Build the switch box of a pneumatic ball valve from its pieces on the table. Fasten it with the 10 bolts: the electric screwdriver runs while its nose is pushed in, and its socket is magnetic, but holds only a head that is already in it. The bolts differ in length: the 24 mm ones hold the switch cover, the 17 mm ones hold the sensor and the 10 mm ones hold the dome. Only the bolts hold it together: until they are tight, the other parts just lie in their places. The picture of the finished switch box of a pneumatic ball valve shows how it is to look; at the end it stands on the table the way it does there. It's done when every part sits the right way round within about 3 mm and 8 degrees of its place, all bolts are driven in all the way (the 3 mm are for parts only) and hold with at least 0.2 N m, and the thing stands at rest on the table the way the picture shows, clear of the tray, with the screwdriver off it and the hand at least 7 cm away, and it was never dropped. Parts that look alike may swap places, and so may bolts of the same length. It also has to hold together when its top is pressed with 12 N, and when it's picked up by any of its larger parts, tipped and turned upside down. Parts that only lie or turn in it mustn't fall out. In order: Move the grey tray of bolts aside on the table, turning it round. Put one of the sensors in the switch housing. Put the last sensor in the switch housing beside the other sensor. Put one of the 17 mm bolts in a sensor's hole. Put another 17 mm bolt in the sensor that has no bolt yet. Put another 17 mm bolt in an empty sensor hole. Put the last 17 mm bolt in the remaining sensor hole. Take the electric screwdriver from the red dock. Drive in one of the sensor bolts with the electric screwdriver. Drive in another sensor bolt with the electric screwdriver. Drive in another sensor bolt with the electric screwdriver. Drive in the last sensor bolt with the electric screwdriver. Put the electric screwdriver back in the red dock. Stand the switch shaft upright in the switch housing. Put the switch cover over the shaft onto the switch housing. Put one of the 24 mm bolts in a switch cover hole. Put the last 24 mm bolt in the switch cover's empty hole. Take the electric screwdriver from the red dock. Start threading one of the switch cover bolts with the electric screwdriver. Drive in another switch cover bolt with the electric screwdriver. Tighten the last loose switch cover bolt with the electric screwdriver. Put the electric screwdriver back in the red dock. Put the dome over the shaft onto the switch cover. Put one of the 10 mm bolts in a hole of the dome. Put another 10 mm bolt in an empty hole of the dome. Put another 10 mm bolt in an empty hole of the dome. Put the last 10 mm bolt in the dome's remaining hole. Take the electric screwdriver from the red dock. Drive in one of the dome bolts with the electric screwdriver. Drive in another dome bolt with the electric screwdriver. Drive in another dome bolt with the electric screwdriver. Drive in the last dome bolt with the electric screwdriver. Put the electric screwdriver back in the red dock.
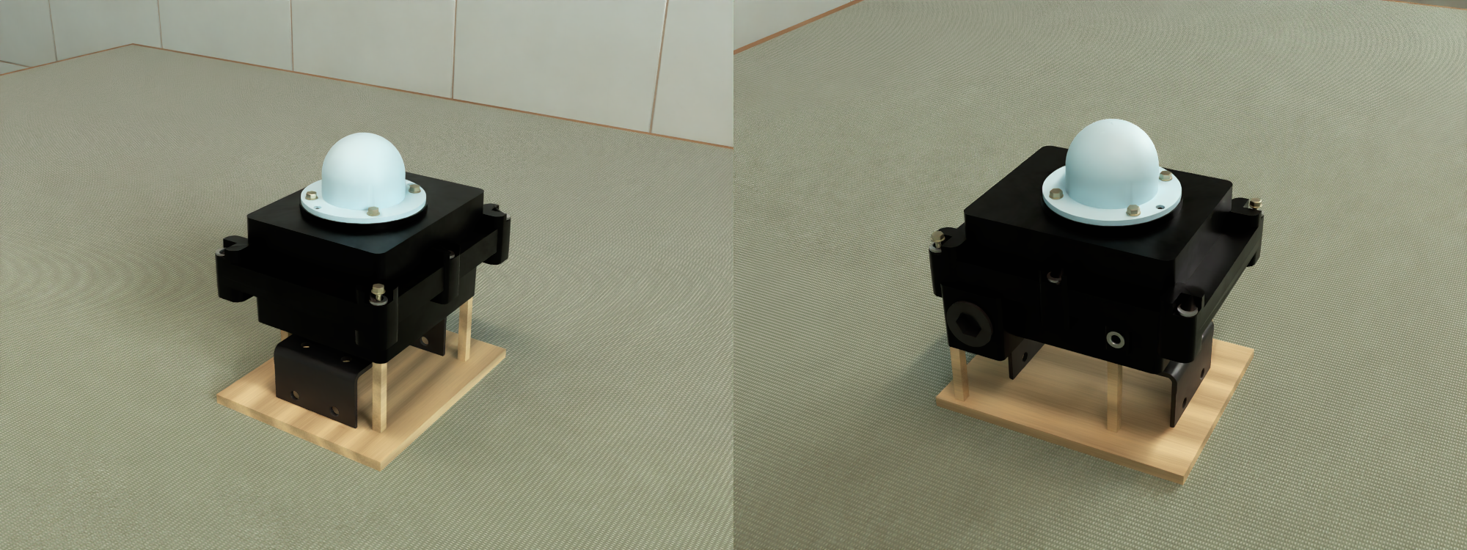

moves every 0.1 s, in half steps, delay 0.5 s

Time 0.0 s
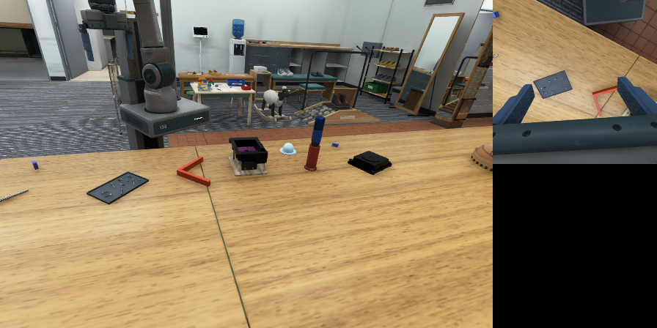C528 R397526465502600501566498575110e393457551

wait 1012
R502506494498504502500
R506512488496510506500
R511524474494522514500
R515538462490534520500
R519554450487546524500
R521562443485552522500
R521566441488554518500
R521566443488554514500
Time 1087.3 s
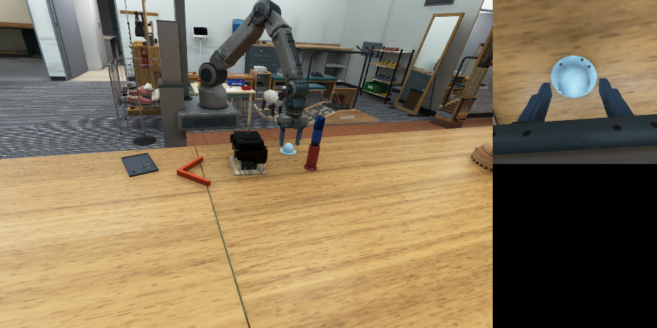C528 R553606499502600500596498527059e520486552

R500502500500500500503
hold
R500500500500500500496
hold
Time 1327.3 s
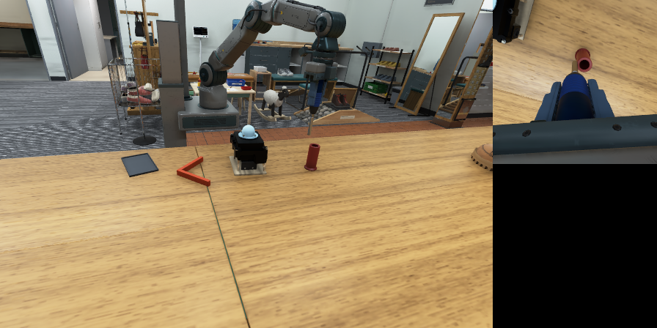C528 R557548465502600500574498567033e509486538

R412482502
R412492502
R412498500
R410508500
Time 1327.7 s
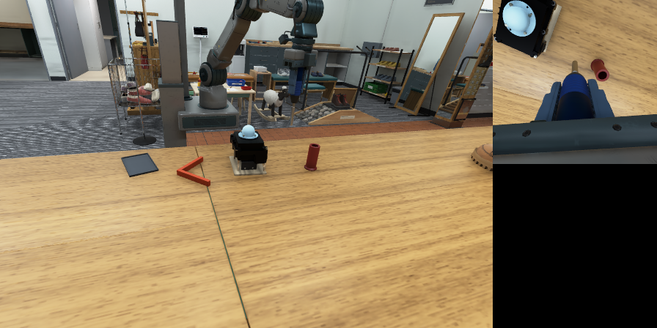C528 R537541465502600501574498567033e499477543

R410516500
R416524502
R428528502
R448524505
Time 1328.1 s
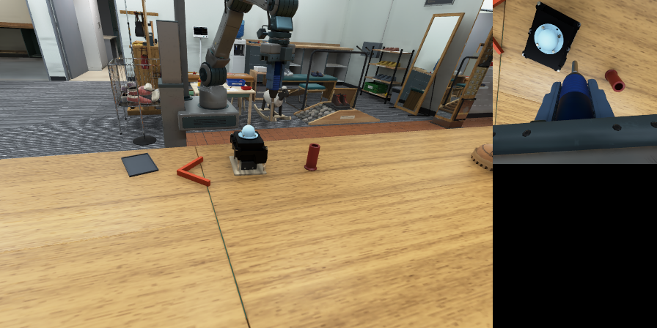C528 R521540466502600501574498567033e491471546

R466518503
R482510502
hold
hold
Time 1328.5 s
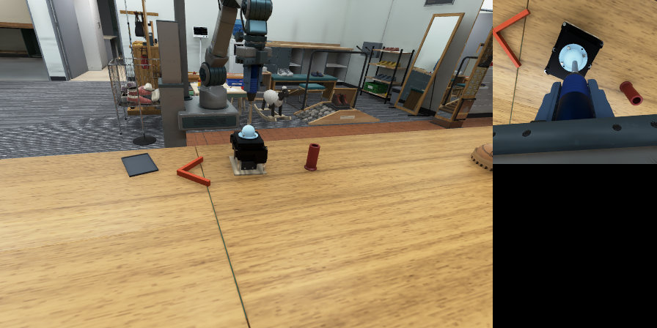C528 R504545466502600501574498567033e484468548

hold
hold
hold
hold
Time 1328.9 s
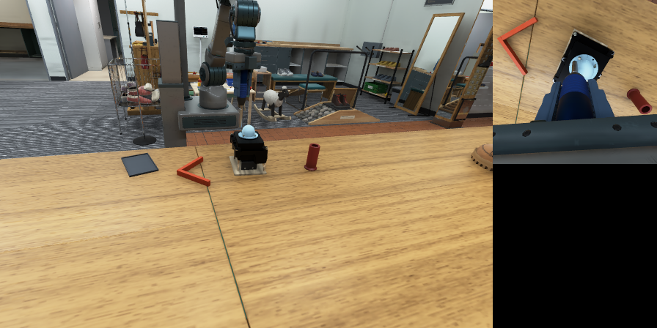C528 R499548466502600501574498567033e483468548

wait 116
R500498502
R502500504
R504502506
R504504508
R504504508
R506504508
R506506506
R504508506
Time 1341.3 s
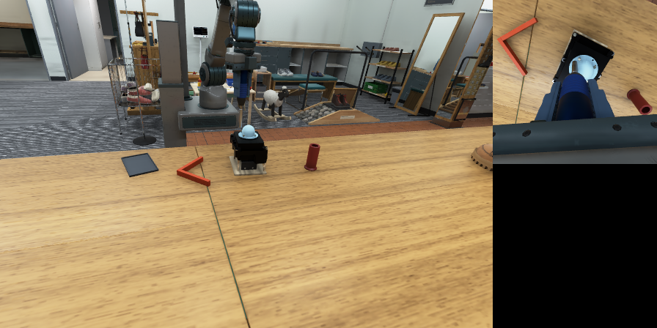C528 R500548467502600501574498567033e483468549

R500508504
R500506500
R500506500
R500506500
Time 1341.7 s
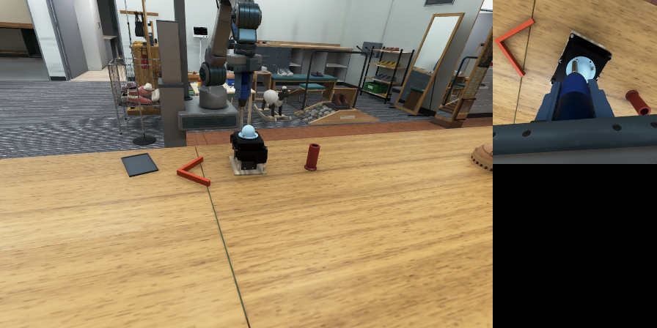C528 R501549468502600501574498567033e483467550

R500504502
R500504500
R500504500
R500506500
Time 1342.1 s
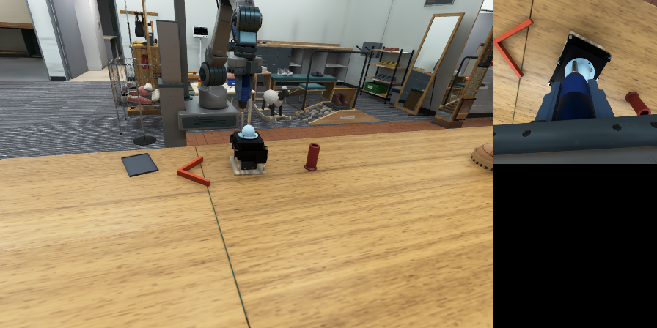C528 R501551468502600501574498567033e483467549

R500508500
R502508500
hold
R500506500
hold
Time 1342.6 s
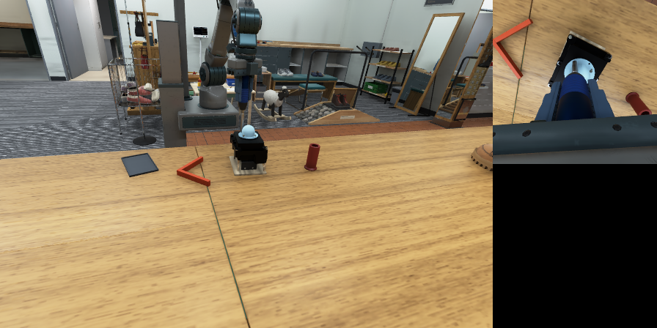C528 R501552468502600501574498567033e483468549

hold
R500502500
hold
R500500500
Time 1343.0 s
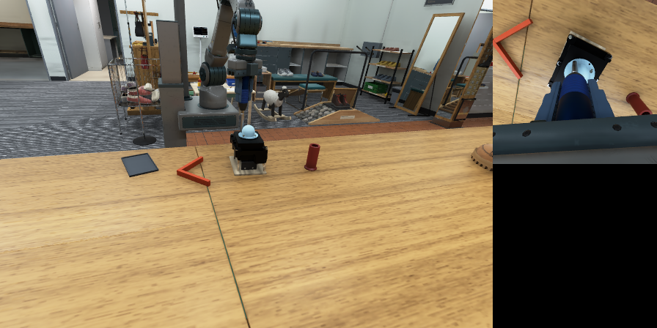C528 R501553468502600501574498567033e484468549

hold
hold
hold
hold
hold
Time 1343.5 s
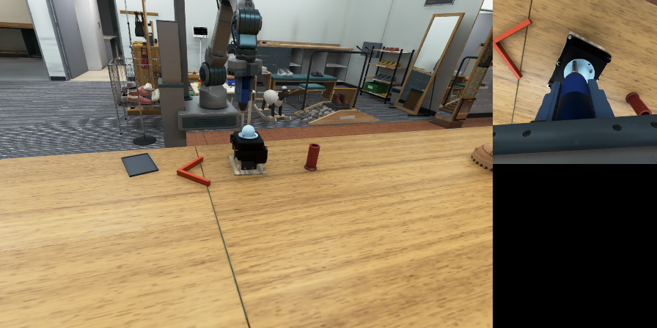C528 R501553469502600501574498567033e484468549

hold
hold
hold
hold
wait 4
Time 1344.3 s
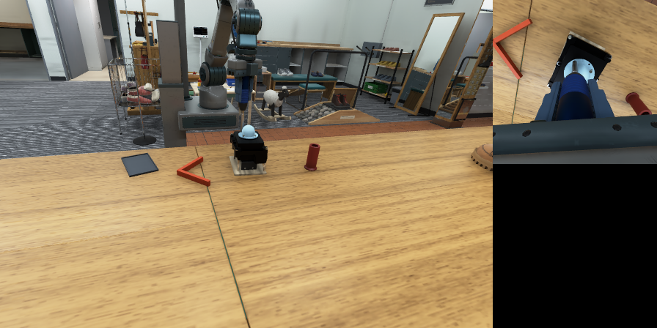C528 R501553469502600501574498567033e484468549

hold
hold
hold
hold
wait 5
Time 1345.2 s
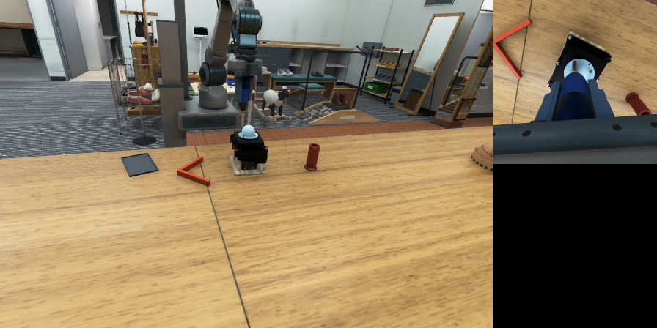C528 R501553469502600501574498567033e484468549

hold
R500502500
hold
R500504500
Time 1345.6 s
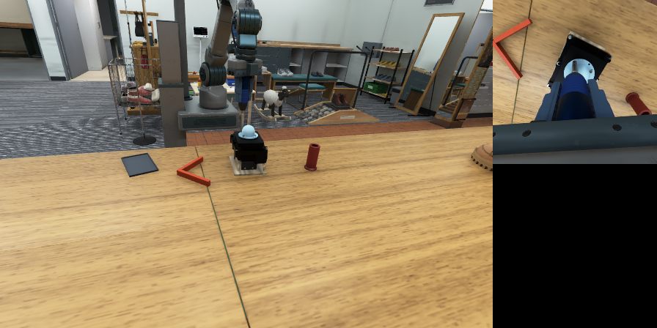C528 R501553469502600501574498567033e484468549

R502506500
R502508500
hold
R500506500
